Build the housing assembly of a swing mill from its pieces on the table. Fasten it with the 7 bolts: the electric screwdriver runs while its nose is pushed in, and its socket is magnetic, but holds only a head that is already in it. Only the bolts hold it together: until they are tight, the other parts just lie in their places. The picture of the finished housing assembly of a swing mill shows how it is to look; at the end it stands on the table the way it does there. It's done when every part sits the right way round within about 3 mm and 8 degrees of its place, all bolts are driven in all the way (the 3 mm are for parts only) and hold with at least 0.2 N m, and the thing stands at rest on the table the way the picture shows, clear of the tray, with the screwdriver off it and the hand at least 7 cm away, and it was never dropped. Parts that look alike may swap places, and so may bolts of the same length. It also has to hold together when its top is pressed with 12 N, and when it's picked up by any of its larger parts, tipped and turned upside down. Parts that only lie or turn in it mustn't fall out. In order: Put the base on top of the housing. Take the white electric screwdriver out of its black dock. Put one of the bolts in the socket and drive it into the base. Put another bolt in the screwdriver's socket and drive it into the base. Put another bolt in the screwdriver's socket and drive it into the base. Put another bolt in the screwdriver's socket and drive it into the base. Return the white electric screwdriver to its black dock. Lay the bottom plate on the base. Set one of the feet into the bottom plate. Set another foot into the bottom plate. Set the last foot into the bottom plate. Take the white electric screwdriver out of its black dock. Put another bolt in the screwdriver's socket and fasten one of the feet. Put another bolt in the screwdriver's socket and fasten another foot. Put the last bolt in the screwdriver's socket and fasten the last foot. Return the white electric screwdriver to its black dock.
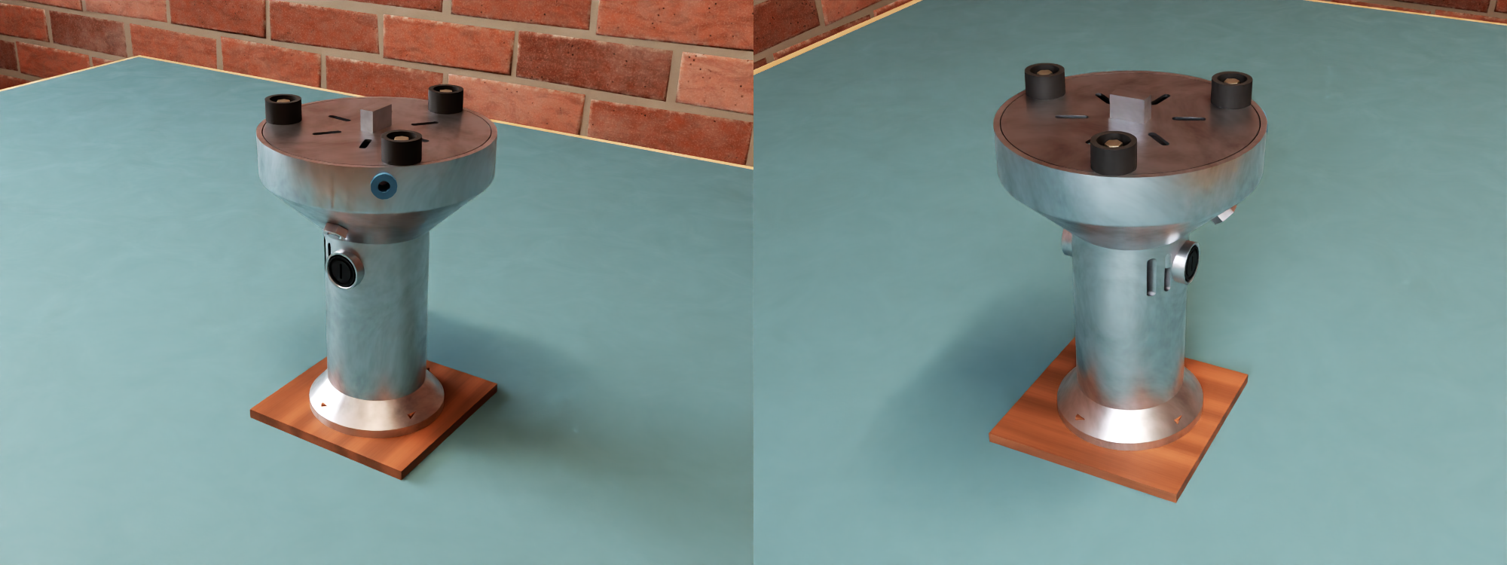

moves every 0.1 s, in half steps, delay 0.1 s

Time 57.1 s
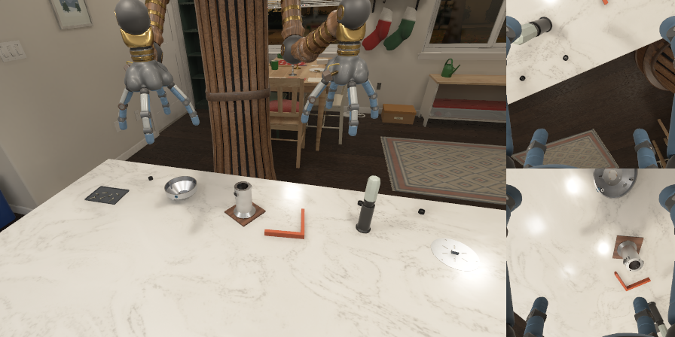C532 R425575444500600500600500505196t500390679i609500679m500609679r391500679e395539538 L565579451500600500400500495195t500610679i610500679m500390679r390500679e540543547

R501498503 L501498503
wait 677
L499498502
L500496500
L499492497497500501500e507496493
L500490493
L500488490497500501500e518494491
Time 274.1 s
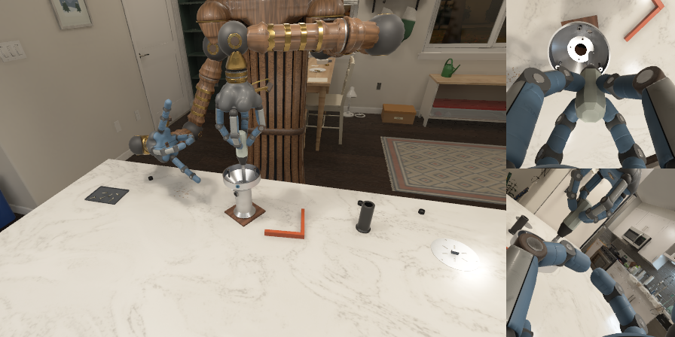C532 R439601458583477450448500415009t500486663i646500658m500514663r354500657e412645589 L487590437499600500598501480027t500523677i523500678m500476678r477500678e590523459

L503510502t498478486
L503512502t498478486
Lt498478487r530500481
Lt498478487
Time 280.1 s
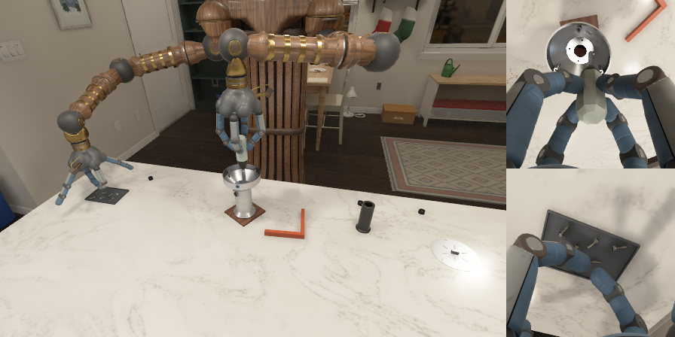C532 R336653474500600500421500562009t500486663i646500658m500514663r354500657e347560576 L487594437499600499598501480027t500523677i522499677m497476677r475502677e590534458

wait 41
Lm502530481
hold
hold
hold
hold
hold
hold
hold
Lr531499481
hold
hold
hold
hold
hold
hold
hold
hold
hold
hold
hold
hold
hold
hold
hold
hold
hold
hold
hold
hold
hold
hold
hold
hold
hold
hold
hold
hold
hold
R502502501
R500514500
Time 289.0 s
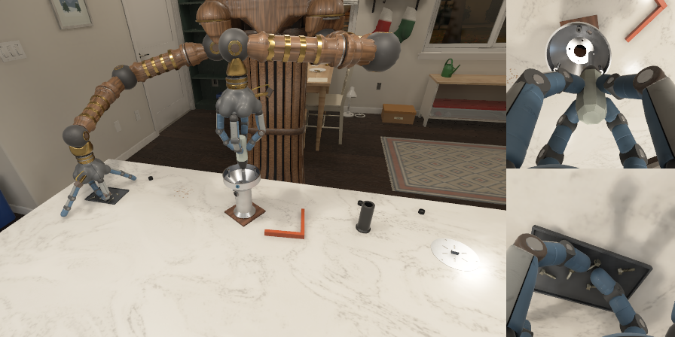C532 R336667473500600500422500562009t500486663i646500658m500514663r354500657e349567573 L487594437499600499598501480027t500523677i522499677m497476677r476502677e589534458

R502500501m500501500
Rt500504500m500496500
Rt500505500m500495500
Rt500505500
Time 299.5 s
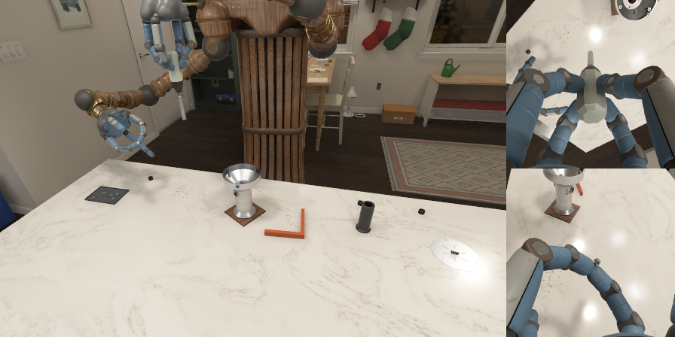C532 R394604469577544453436549441000t500492663i631500669m500508663r368500668e361599601 L441535457499600499598500481027t500523677i522499677m498476677r476502677e539500471

R543490501467492487500 Li471500481
R544492499467492487500 Lm501530481
R546494497466494489500e550562491
R546496497466496489500
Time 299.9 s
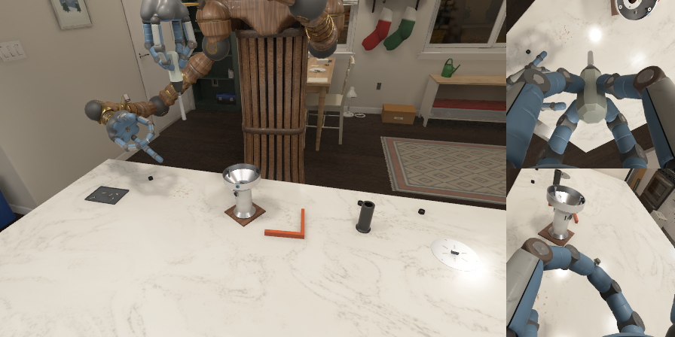C532 R403602468583524450444538426000t500492663i631500669m500508663r368500668e372614600 L441535457499600499598500481027t500523677i522499677m498476677r475502677e539500471

R544498499466498489500 Lr531499481
R544498499465498488500
R543498501466498486500
R542498500467500487500e566550485
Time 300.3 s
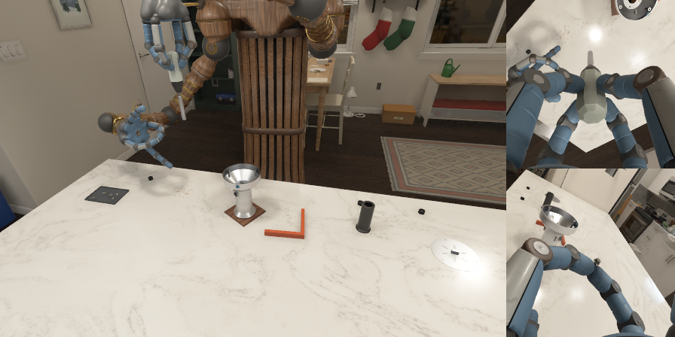C532 R412601467585503448448522417000t500492663i631500669m500508663r368500668e386628599 L441535457499600499598501481027t500523677i522499677m497476677r475502677e539500471

R543498498466502489500
R547500496468502490500 Lm502530481
R558502487477502491500
R568502476485500494500e543524476
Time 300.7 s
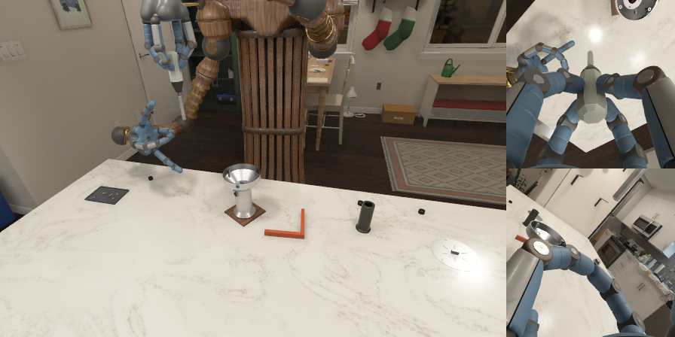C532 R421600467584483449449505414000t500492663i631500669m500508663r368500668e402639595 L441535457499600499598500481027t500523677i522499677m497476677r475502677e539500471

R567500471492500497500
R558500472
R543498476
R530496484
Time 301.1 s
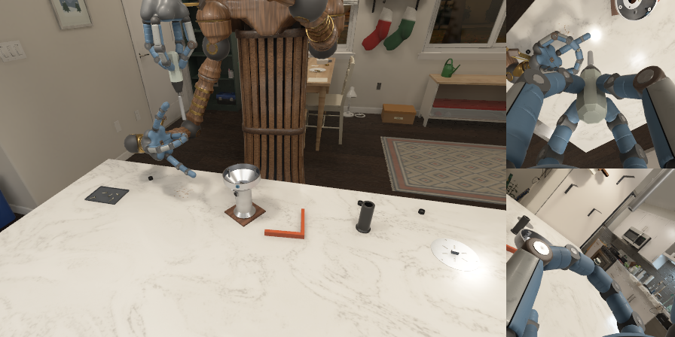C532 R435600460583477450449500414000t500492663i631500669m500508663r368500668e410644591 L441535457499600499598501481027t500523677i522499677m497476677r475502677e539500471

R516498494
hold
Lt500478487
hold
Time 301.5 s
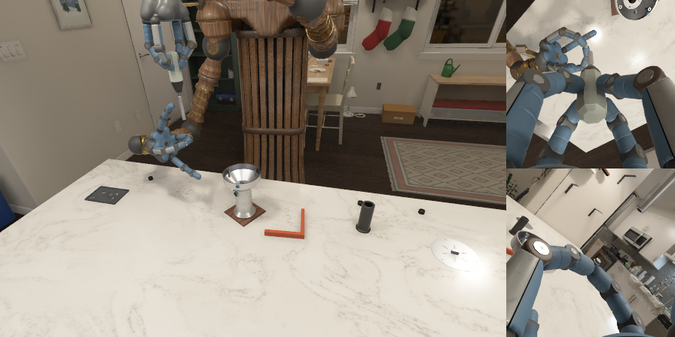C532 R439600458583477450448501414000t500492663i631500669m500508663r368500668e411644589 L441535457499600499598500481027t500523677i522499677m497476677r475502677e539500471

hold
hold
hold
R502498501499500502500
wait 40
L503500502500496500500
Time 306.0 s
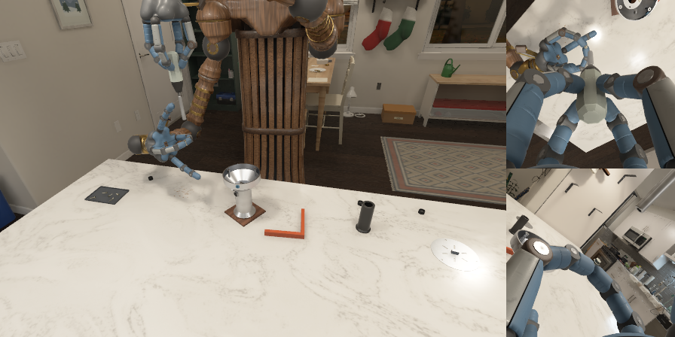C532 R438600458583477450448500414000t500492663i631500669m500508663r368500668e411644589 L441535457499600499598501481027t500523677i522499677m497476677r475502677e539500471

L501506503500492500500i472501481
L498516503500486500500
L495526504499480502500i472501482
L492532504499474502500
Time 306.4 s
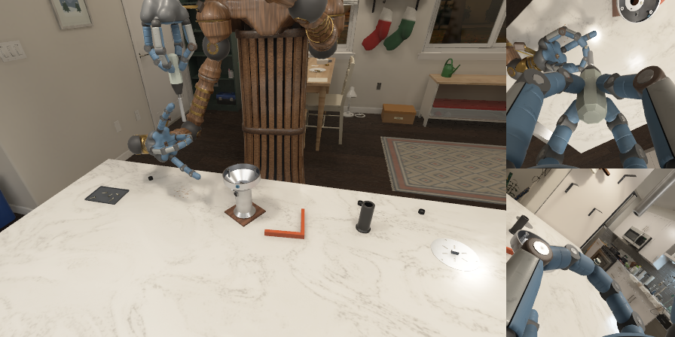C532 R438600458583477450448500414000t500492663i631500669m500508663r368500668e411644589 L441537457500600499599500487027t500523677i522499677m497476677r475502677e539501471

L492532502498472499500e491512499
L493532503498476499500
L497534505499482502500
L499532504499490502500
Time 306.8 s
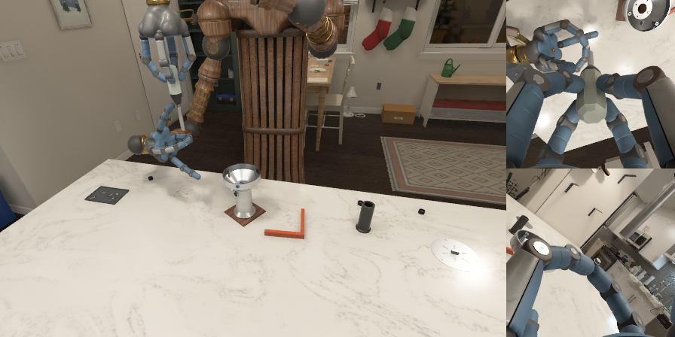C532 R438600458583477450448500414000t500492663i631500669m500508663r368500668e411643589 L438545457500600498600500506027t500523677i522499677m498476677r475502677e538504470

L503524502500496500500
L502514504
hold
hold
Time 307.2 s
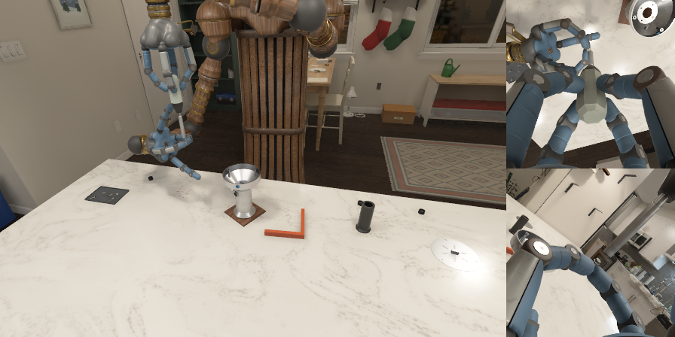C532 R438600458583477450448500414000t500492663i631500669m500508663r368500668e411643589 L438551458500600498599500511027t500523677i522499677m498476677r475502677e538508468

L505496503
hold
hold
R503498502
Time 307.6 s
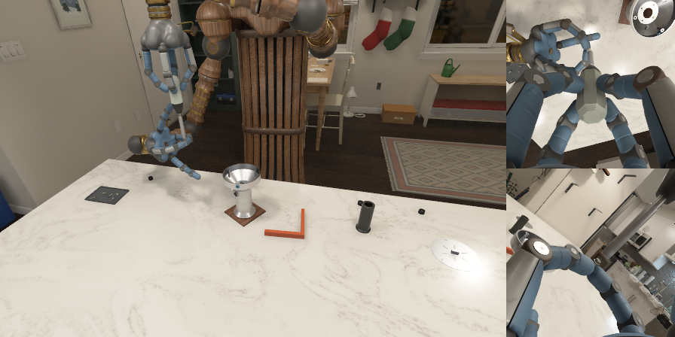C532 R438600458583477450448500414000t500492663i631500669m500508663r368500668e411643589 L438552458500600498599500511027t500523677i522499677m498476677r475502677e539508468

hold
hold
hold
hold
hold
hold
hold
Rm501498498
hold
hold
hold
hold
Rm500497498
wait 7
Rm499498498
Lm501530482
hold
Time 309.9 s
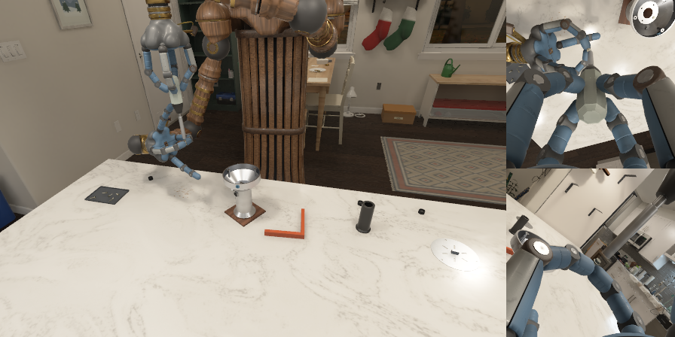C532 R438600458583477450448500414000t500492663i631500669m500508662r368500668e411643589 L438552458500600498599500511027t500523677i522499677m498476677r475502677e538508468

hold
Lr532499480
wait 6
Lm502530481
hold
hold
L503500507e499498502
L503504509m501530481
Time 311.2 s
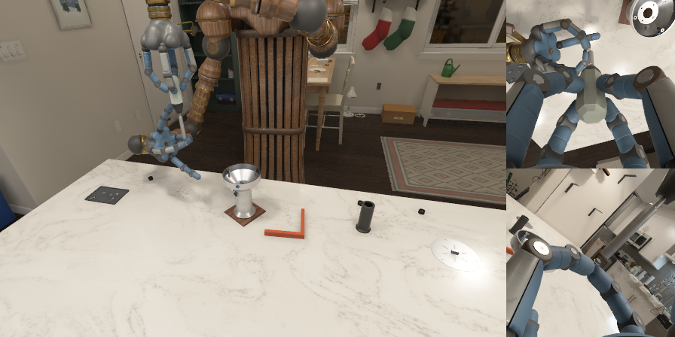C532 R438600458583477450448500414000t500492663i631500669m500508662r368500668e411643589 L438552458500600498599500511027t500523677i522499677m498476677r476502677e538508468

L504502508
L502500504
L502500504
R503496502
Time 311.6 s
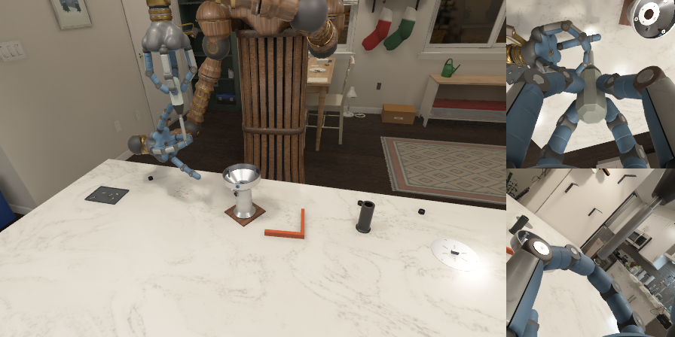C532 R438600458583477450448500414000t500492663i631500669m500508662r368500668e411643589 L438553459500600498599500511027t500523677i522499677m498476677r475502677e539508468

L502498504
hold
hold
L501496503
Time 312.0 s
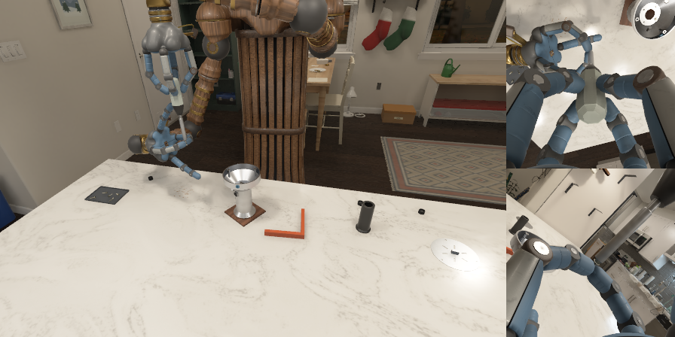C532 R439600458583477450448500414000t500492663i631500669m500508662r368500668e411643589 L438554459500600498599500511027t500523677i522499677m498476677r475502677e539508468

L501498503
L502498504
L501498506
hold
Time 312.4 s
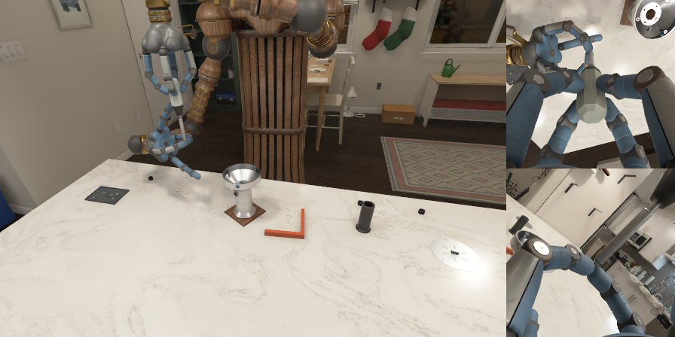C532 R439600458583477450448500414000t500492663i631500669m500508662r368500668e411643589 L437554459500600498599500511027t500523677i522499677m498476677r475502677e538508468

L501498503
hold
L503498502
hold
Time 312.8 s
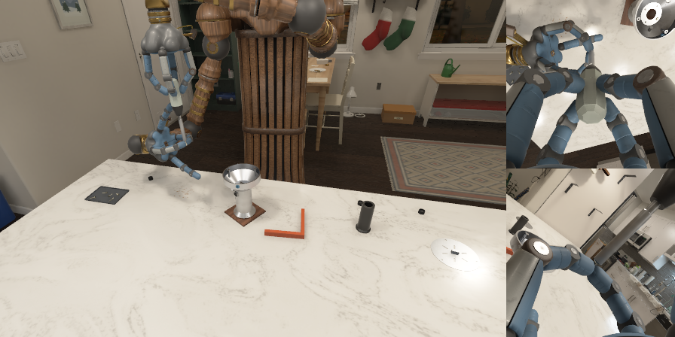C532 R438600458583477450448500414000t500492663i631500669m500508662r368500668e411643589 L437554459500600498599500511027t500523677i522499677m498476677r475502677e538508468

Rm501497499 L504498501
L504498501
L506496502
Rm500497498 L506494502
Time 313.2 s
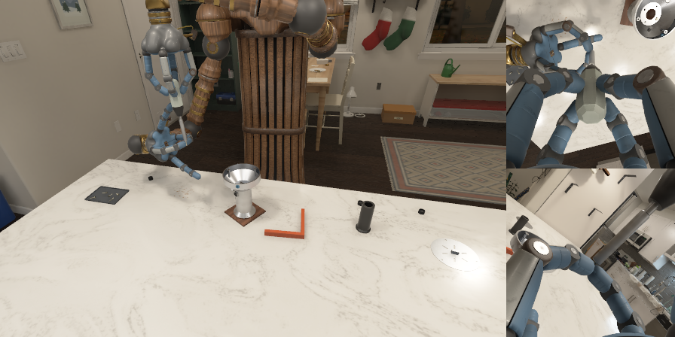C532 R439600458583477450448500414000t500492663i631500669m500508663r368500668e411643589 L437554459500600498599500511027t500523677i522499677m498476678r476502677e538508468

Rt500502498 L504492501
L503490502
L503488502
hold
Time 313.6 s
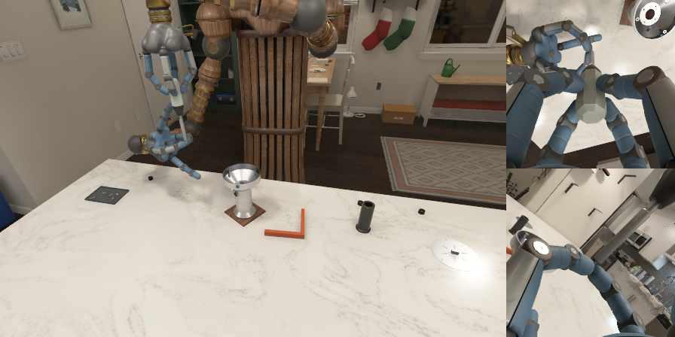C532 R439600458583477450448500414000t500492663i631500669m500508663r368500668e411643589 L437554459500600498599500511027t500523677i522499677m498476678r476502677e538508468

hold
hold
Rt500502499
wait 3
Lr531499481
Rm499497497
hold
hold
Li472500482
Rm500497498
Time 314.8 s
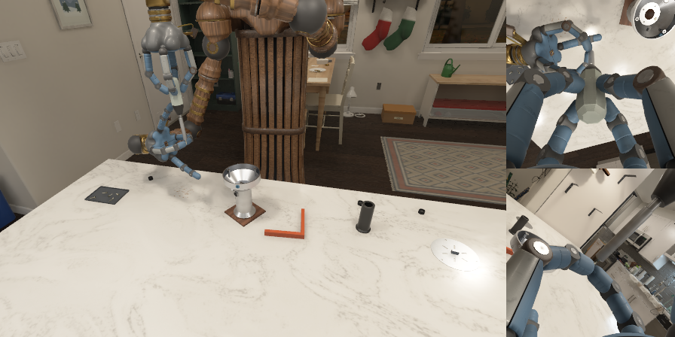C532 R439600458583477450448500414000t500492663i631500669m500508663r368500668e411643589 L437553459500600498599500511027t500523677i522499677m498476678r475502677e538508468

hold
hold
hold
hold
hold
hold
hold
hold
hold
hold
Li472501482
hold
hold
hold
hold
hold
hold
Rm501497498
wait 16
Rt500501499m500498498
Rt500501500m500499500
Rt500499500m500501500
Rt500498500m500502500
Rt500497500m500503500
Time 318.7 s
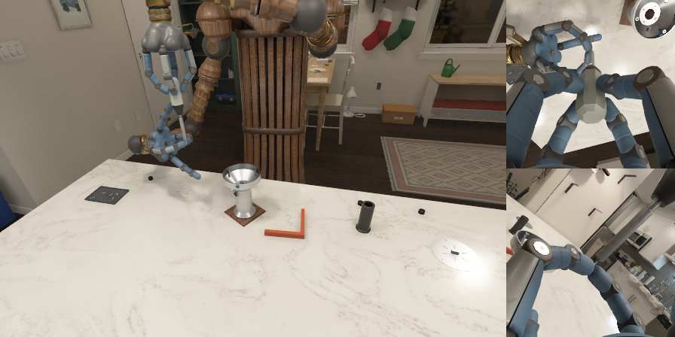C532 R439600458583477450448500414000t500492663i631500669m500509663r368500668e411643589 L437553459500600498599500511027t500523677i522499677m497476678r475502677e538508468

Rt500497500m500504500
Rt500496500i506500496m500504500r494500496
Ri510500493r490500493 Lm502531480
Ri512500491r489500492
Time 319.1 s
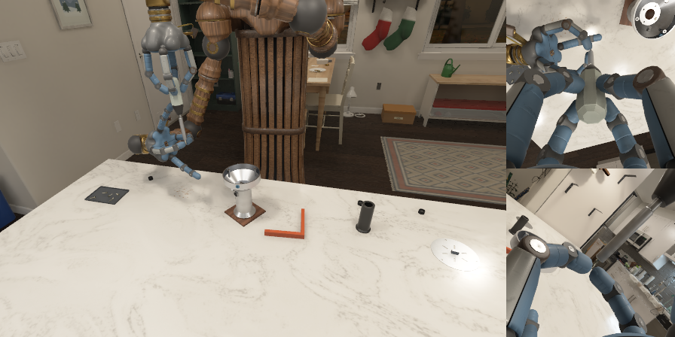C532 R439600458583477450448500414005t500488663i632500668m500512663r367500668e411643589 L437553459500600498599500511027t500523677i522499677m497476677r475502677e538508468

Ri509500493r492500494
Ri506500495r495500496 L505492503
L503480502499500502500
Rr499500499 L513472499
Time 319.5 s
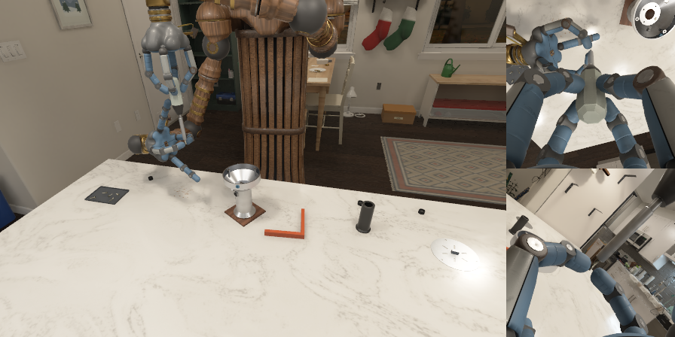C532 R439600458583477450448500414009t500486663i645500659m500514663r355500659e411643589 L438553459500600498599500511027t500523677i522499677m498476677r475502677e539508468

L538482495501504503500e532494493
L564498488501510503500
Rr498500498 L585516483502512501500
L592530483500512500500e587522473
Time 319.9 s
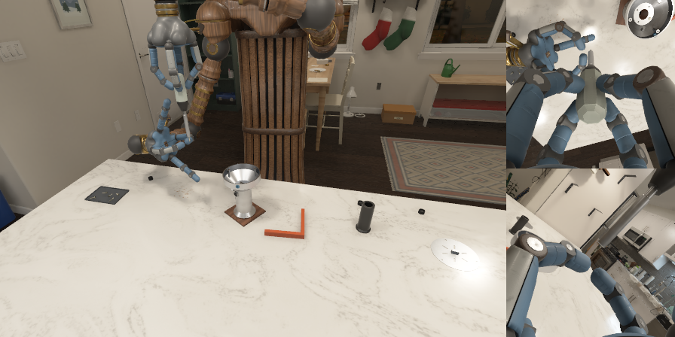C532 R438600458583477450448500414009t500486663i646500658m500514663r356500659e411644589 L444550457498600497600502507027t500523677i522499677m498476677r475502677e546507466

R502500501 L593540482500514500500
R501500503 L593540482501514498500m501531480e589530481
L591540485501514498500
L584538488501514498500e579532491
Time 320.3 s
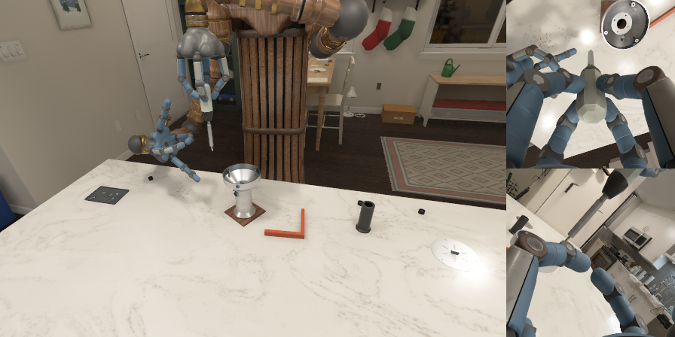C532 R439600458583477450448500414009t500486663i646500658m500514663r356500659e411644589 L464559453498600497600502497027t500523677i522499677m498476677r475502677e567513461

L574542491501512498500
L562548492501510498500
L542554495501510498500e542536495
L526560498500508500500
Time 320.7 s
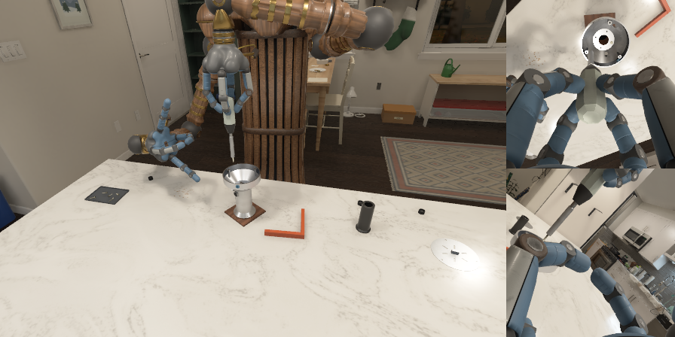C532 R439600458583477450448500414009t500486663i646500658m500514663r356500660e410644589 L480569450498600498599502488027t500523677i522499677m498476677r475502677e583520459

L510560500500506500500
L502552501501506498500e501532496
L499538502500504500500
L501524503
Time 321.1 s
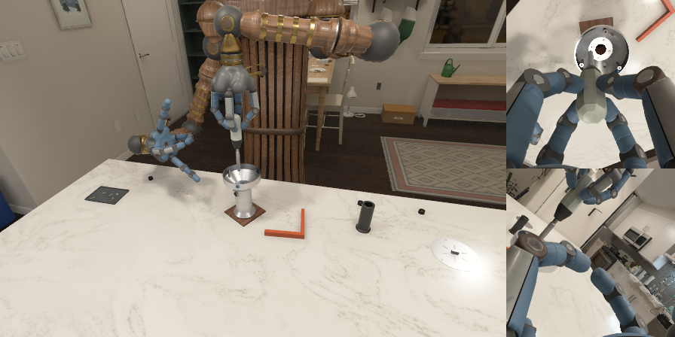C532 R438600458583477450448500414009t500486663i646500658m500514663r356500660e411644589 L483583450498600498598502482027t500523677i522499677m498476677r475502677e587528458

L505510503500502500500
hold
L503496502
hold
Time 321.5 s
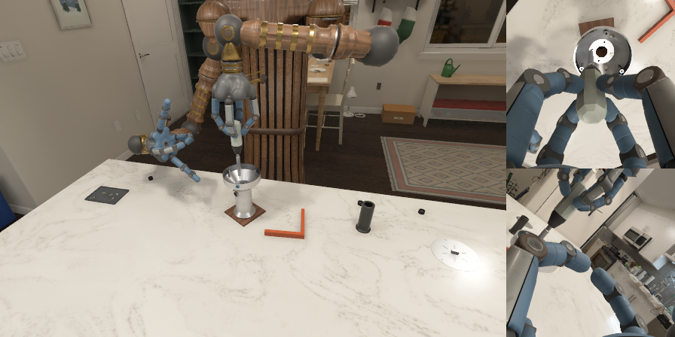C532 R438600458583477450448500414009t500486663i646500658m500514663r356500660e411644589 L483586450498600498598502481027t500523677i522499677m498476677r475502677e587530458

hold
hold
hold
hold
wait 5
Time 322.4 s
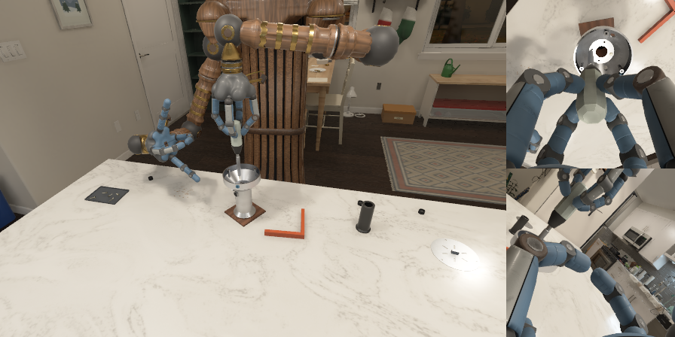C532 R438600458583477450448500414009t500486663i646500658m500514663r356500660e411644589 L483586450498600498598502481027t500523677i522499677m498476677r475502677e587530458

hold
hold
hold
hold
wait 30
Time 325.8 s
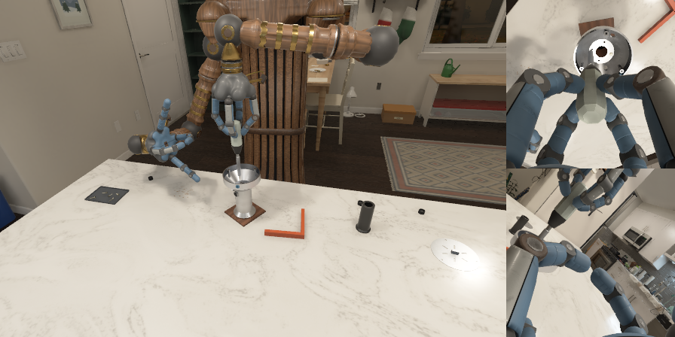C532 R438600458583477450448500414009t500486663i646500658m500514663r356500660e411644589 L483586450498600498598502481027t500523677i522499677m498476677r475502677e587530458

L502498501
L503500499
L504502498
L506502499
L504502501
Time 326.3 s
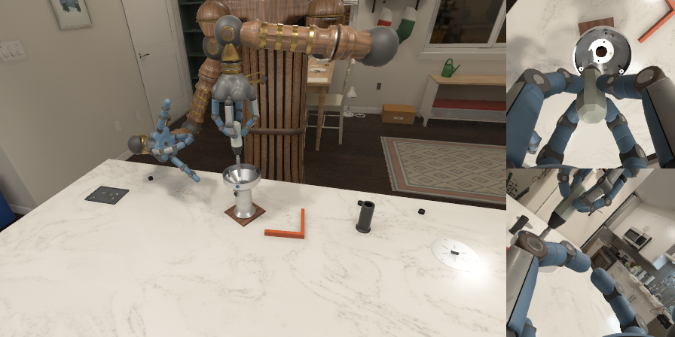C532 R438600458583477450448500414009t500486663i646500658m500514663r356500660e411644589 L483587449498600498598502481027t500523677i522499677m498476677r475502677e587530458

hold
hold
hold
Li472500482
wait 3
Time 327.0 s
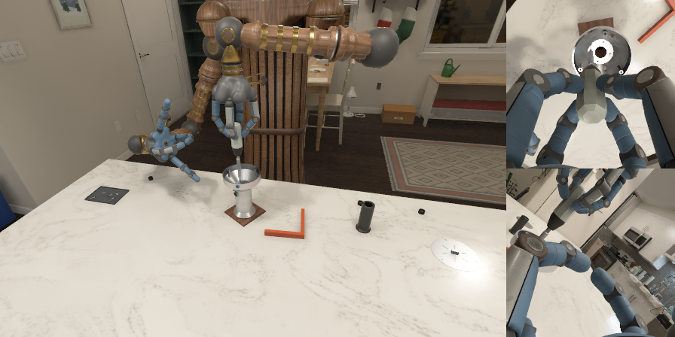C532 R438600458583477450448500414009t500486663i646500658m500514663r356500660e411644589 L483588449498600498598502481027t500523677i522499677m497476677r475502677e587531458

hold
hold
hold
hold
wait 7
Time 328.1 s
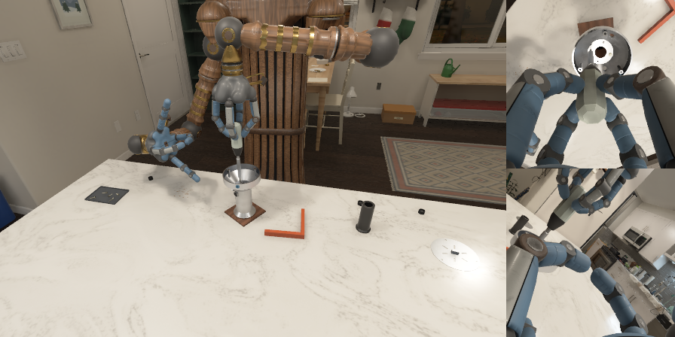C532 R438600458583477450448500414009t500486663i646500658m500514663r356500660e411644589 L483588449498600498598502481027t500523677i522499677m497476677r475502677e587531458

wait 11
Li472501483
hold
hold
Li472501482
hold
hold
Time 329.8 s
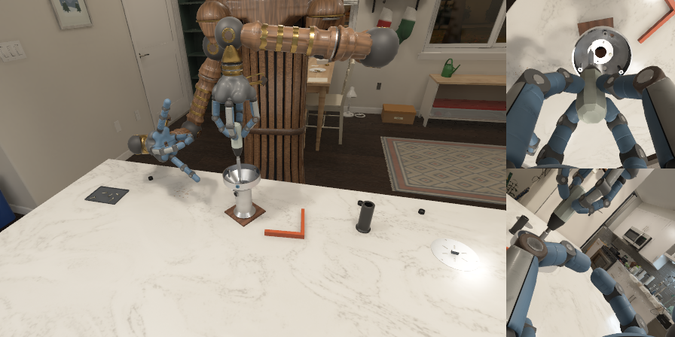C532 R438600458583477450448500414009t500486663i646500658m500514663r356500660e411644589 L483588449498600498598502481027t500523677i522499677m498476677r476502677e587531458

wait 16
L503494502
hold
L503496502
hold
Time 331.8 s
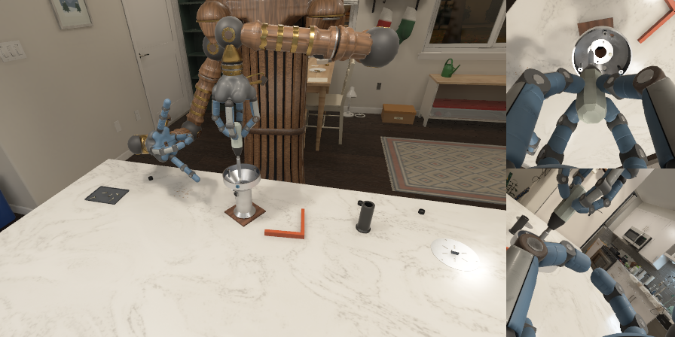C532 R438600458583477450448500414009t500486663i646500658m500514663r356500660e411644589 L483587449498600498598502481027t500523677i522499677m498476677r476502677e587531458

hold
hold
hold
hold
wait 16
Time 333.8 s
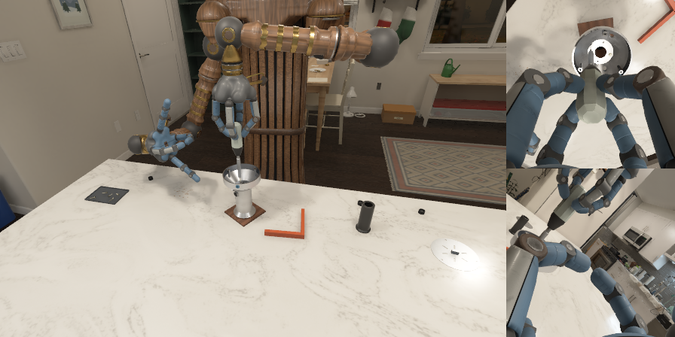C532 R438600458583477450448500414009t500486663i646500658m500514663r356500660e411644589 L483588449498600498598502481027t500523677i522499677m498476677r476502677e587531458

hold
hold
hold
hold
Li472500482
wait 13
Li472501482
hold
hold
hold
hold
hold
hold
